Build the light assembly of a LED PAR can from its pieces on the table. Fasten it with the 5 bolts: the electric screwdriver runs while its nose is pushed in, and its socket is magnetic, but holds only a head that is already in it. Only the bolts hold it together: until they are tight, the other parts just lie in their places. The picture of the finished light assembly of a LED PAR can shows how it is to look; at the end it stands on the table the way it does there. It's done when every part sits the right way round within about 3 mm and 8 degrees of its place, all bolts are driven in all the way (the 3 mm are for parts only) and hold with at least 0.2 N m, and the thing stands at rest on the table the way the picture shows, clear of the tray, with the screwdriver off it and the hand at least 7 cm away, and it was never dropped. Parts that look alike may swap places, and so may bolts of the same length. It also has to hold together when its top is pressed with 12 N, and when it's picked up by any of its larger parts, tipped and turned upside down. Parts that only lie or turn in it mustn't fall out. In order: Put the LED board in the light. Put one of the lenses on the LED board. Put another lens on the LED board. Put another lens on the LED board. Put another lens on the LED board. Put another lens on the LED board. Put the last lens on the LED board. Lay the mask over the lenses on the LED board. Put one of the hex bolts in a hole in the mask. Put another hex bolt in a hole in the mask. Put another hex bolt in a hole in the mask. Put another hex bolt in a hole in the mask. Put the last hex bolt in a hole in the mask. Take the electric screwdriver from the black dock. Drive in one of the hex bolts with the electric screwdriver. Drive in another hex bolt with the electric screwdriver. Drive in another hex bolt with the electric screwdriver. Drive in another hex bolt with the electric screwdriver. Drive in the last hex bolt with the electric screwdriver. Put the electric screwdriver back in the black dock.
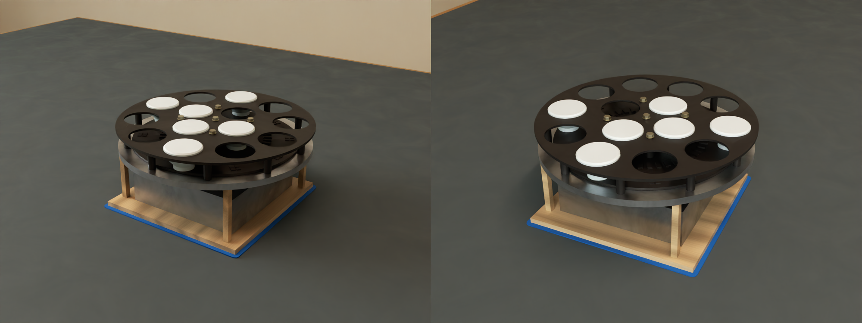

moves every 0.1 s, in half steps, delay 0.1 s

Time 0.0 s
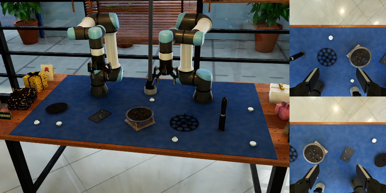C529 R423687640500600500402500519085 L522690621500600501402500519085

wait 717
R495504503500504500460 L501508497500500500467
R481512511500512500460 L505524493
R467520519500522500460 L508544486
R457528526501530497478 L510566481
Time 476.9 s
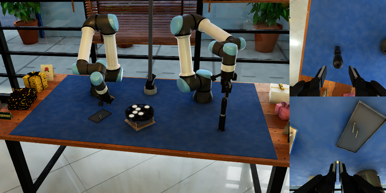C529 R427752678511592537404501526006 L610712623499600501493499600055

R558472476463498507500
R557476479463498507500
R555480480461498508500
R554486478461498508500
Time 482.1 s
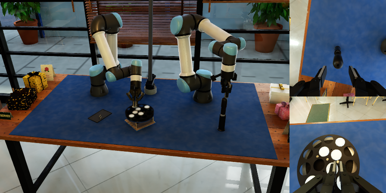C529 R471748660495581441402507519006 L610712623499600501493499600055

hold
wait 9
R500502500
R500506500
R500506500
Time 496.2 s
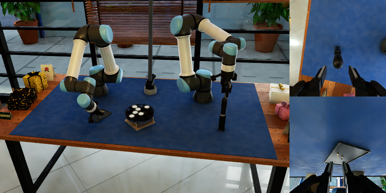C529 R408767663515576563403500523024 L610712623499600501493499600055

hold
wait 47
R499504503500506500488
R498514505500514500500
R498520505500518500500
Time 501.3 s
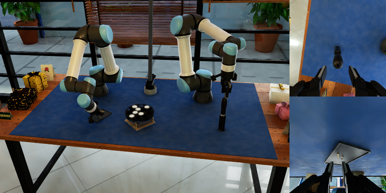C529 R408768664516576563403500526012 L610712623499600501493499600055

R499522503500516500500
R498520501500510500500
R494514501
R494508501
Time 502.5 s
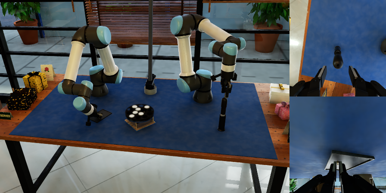C529 R406773665523576561407500536006 L610712623499600501493499600055

hold
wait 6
R501502502
R501488502
R499468503
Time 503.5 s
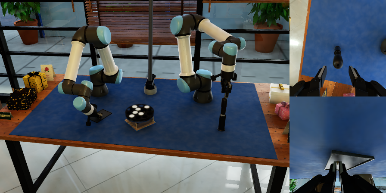C529 R406772665523576561407500536006 L610712623499600501493499600055

R510454501492498502500
R525448500482498505500
R544448500473496509500
R560454501468496509500
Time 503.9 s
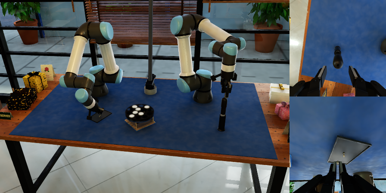C529 R411762665519583552406500534006 L610712623499600501493499600055

R566460499465498508500
R565464498464498509500
R563466497464496509500
R564466499462496510500
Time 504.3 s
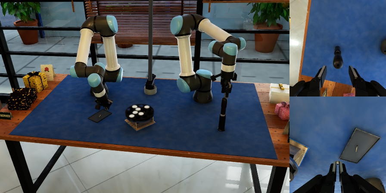C529 R426753665511595528405502531006 L610712623499600501493499600055

R565468498464498509500
R570468497464498509500
R570474497464496509500
R567480497462496510500
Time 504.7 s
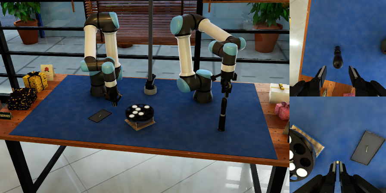C529 R441747664503600501404503528006 L610712623499600501493499600055

R565486498462496510500
R564488500462496510500
R564492500464496509500
R564496500464496509500
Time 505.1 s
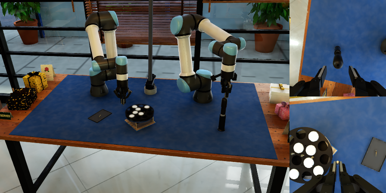C529 R455744664496596474403503525006 L610712623499600501493499600055

R566500499462496510500
R569502500462496510500
R572500498464496509500
R576498496466496510500
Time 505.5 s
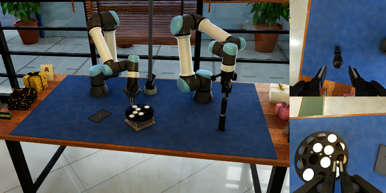C529 R470743664490585449402502521006 L610712623499600501493499600055

R568504498466496510500
R555514499466496510500
R534522499476498507500
R516528500
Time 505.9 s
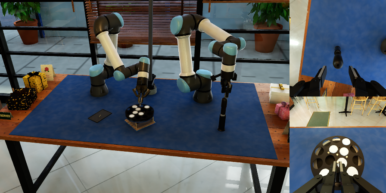C529 R482745664486571431402500519006 L610712623499600501493499600055

R504522500
hold
hold
R499500498
hold
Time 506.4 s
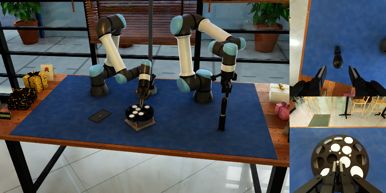C529 R483748664486571431402500519006 L610712623499600501493499600055

hold
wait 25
R502504499495500498500
R503508498492500498500
R502508499
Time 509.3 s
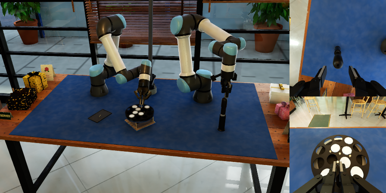C529 R483748664487569429402501519006 L610712623499600501493499600055

R500502500497500499500
hold
hold
hold
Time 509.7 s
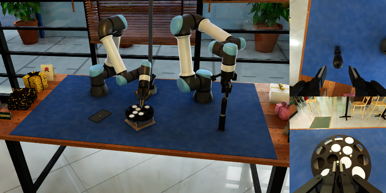C529 R483749663487568428402502519006 L610712623499600501493499600055

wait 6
R500500500499500503500
R500502500
R500504500
R500504500
R500504500
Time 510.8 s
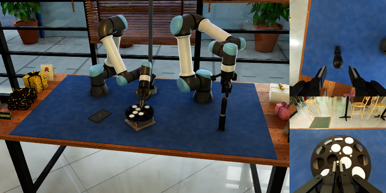C529 R483749663486568428402501519006 L610712623499600501493499600055

R500504500
R500506500
hold
R500504500
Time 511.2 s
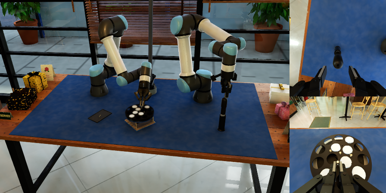C529 R483750663486568428402501519006 L610712623499600501493499600055

R500504500
R500504500
hold
R500502500
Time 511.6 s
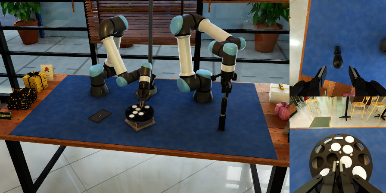C529 R483751663486568428402501519006 L610712623499600501493499600055

hold
hold
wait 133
R500500500500500500514
R500500500500500500509
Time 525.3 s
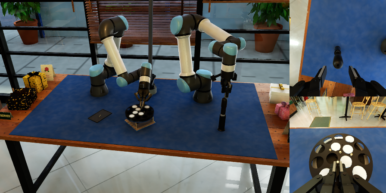C529 R483751663486568428402501519009 L610712623499600501493499600055

hold
hold
R501494502
R500476504
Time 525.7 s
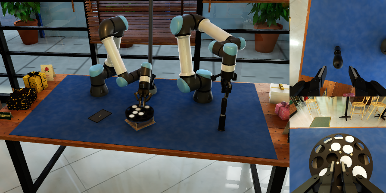C529 R483751664486568428402501519015 L610712623499600501493499600055

R492466507506500499500
R477468508519500496500
R458478507531500494500
R441490506535500492500
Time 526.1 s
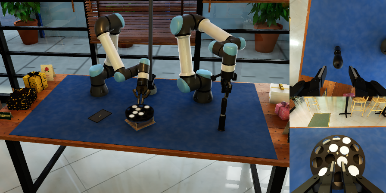C529 R478745665488576437402501519015 L610712623499600501493499600055

R433498503537500493509
R433502503539502492500
R437502503539502492500
R439502502537500493500
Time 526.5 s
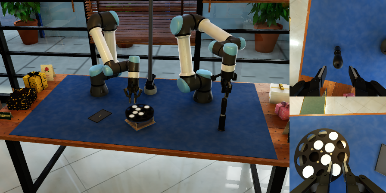C529 R466745666493590457402502520024 L610712623499600501493499600055

R439502502537500493500
R441504506537502493500
R443506505537502493500
R444510502537500493500
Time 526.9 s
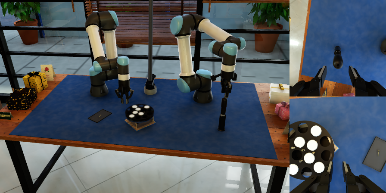C529 R451746667499599486402502521024 L610712623499600501493499600055

R443514500538500494500
R441516501538500494500
R440516499537500493500
R440520499537500493500
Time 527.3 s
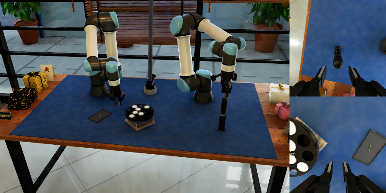C529 R440749667504599511402502521024 L610712623499600501493499600055

R438522500538500494500
R439524502538500494500
R439528502538500494500
R438532500538500494500
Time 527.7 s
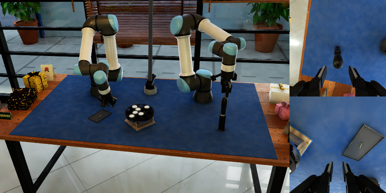C529 R426753668510592538402502522024 L610712623499600501493499600055

R440532499537500493500
R443532500537500493500
R444530502538500494500
R444530502536500495500
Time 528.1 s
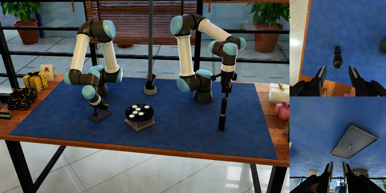C529 R412761668516575564403501523024 L610712623499600501493499600055

R452528500531500494500
R473526501519498496500
R489522501509498500500
hold
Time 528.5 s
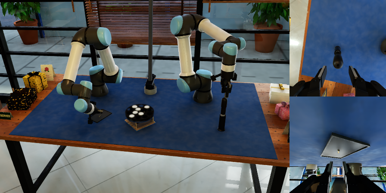C529 R405766668518564575403500523024 L610712623499600501493499600055

hold
hold
hold
hold
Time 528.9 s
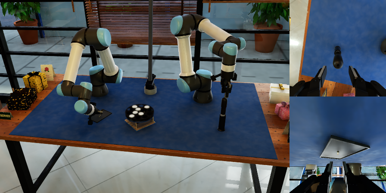C529 R405766668518563575403500523024 L610712623499600501493499600055

hold
hold
hold
hold
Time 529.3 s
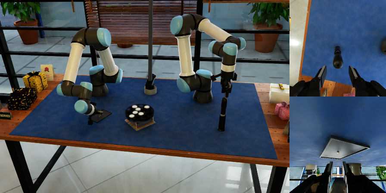C529 R405766668517564575403500523024 L610712623499600501493499600055

hold
hold
hold
hold
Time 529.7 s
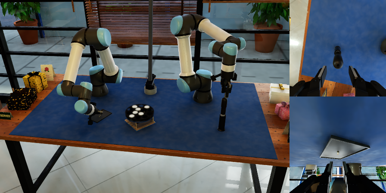C529 R405766668517564575403500523024 L610712623499600501493499600055

hold
hold
hold
hold
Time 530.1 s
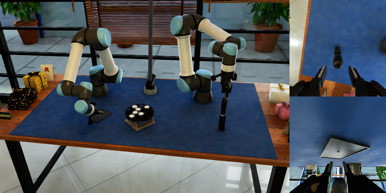C529 R405766668517564575403500523024 L610712623499600501493499600055

hold
hold
hold
hold
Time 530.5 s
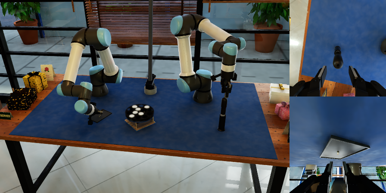C529 R405766668517564575403500523024 L610712623499600501493499600055

hold
hold
hold
hold
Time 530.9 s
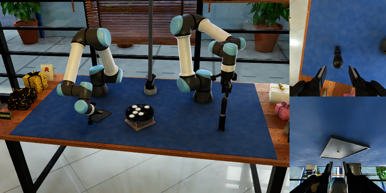C529 R405766668517564575403500523024 L610712623499600501493499600055

hold
hold
hold
hold
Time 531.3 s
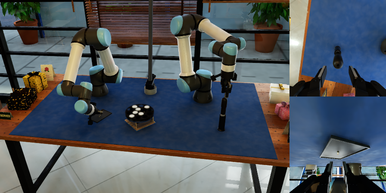C529 R405766668517564575403500523024 L610712623499600501493499600055

hold
hold
hold
hold
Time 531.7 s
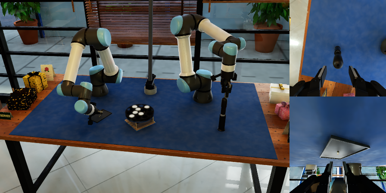C529 R405766668517564575403500523024 L610712623499600501493499600055

hold
hold
hold
hold
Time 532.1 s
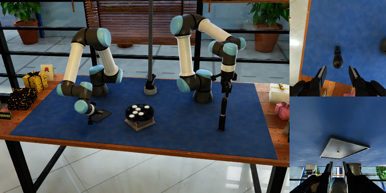C529 R405766668517564575403500523024 L610712623499600501493499600055

hold
hold
hold
hold
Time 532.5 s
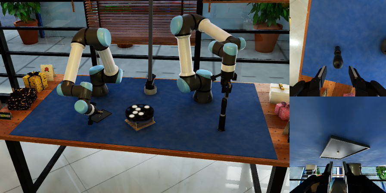C529 R405766668517564575403500523024 L610712623499600501493499600055

hold
hold
hold
hold
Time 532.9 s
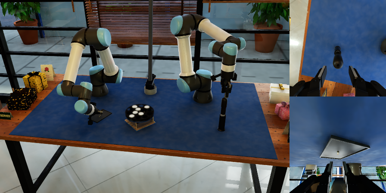C529 R405766668517564575403500523024 L610712623499600501493499600055

hold
hold
hold
hold
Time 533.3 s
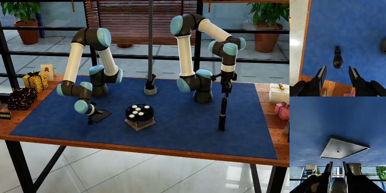C529 R405766668517564575403500523024 L610712623499600501493499600055

hold
hold
hold
hold
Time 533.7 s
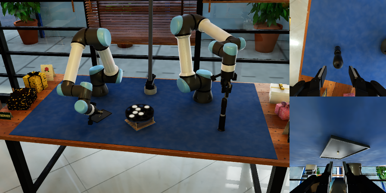C529 R405766668517564575403500523024 L610712623499600501493499600055

hold
hold
hold
hold
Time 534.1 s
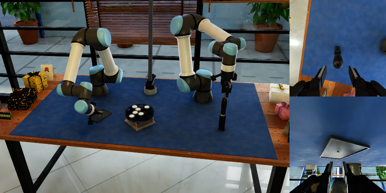C529 R405766668517564575403500523024 L610712623499600501493499600055

R500502500500500500493
R500512504500502500500
R499522507500504500500
R499526507
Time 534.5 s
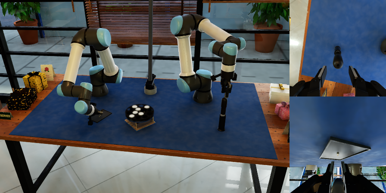C529 R405769669519563575403500524017 L610712623499600501493499600055

R500524504
R501520502
R500514500
R500508500
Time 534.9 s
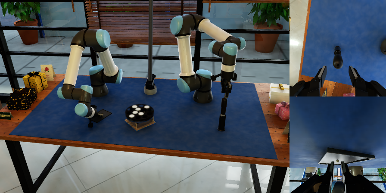C529 R405773670519563575403500524017 L610712623499600501493499600055

R500502500500500500483
hold
R500504500
hold
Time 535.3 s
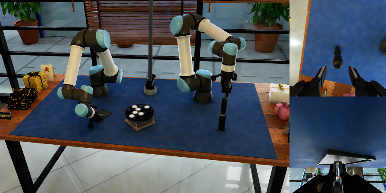C529 R405773670519563575403500524006 L610712623499600501493499600055

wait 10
R500490500
R499472498
R509456495492500502500
R520446491484500504500
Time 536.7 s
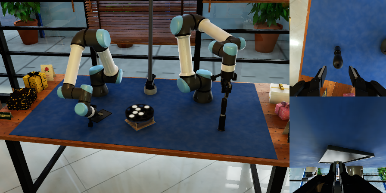C529 R405771669519563575403500524006 L610712623499600501493499600055

R537448488475500505500
R553454484469500506500
R560460484465498508500
R556466485463500507500
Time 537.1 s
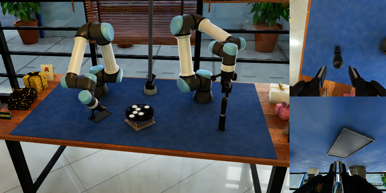C529 R414759666515578561403500524006 L610712623499600501493499600055

R557468486463500507500
R559466487463500507500
R562464483463498507500
R561468482463498507500
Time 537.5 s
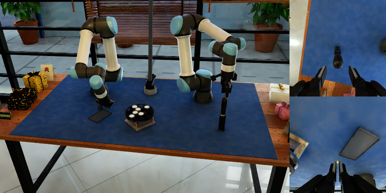C529 R427751663509593537403501523006 L610712623499600501493499600055

R559476483463500507500
R561480482463500507500
R560482480463498507500
R558482481463498507500
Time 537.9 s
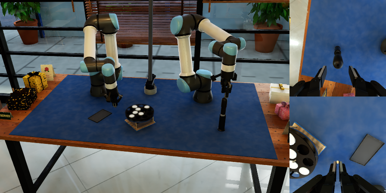C529 R439746660504599513402501522006 L610712623499600501493499600055

R558484481461500508500
R562490479461500508500
R563494481463498507500
R565498484463498507500
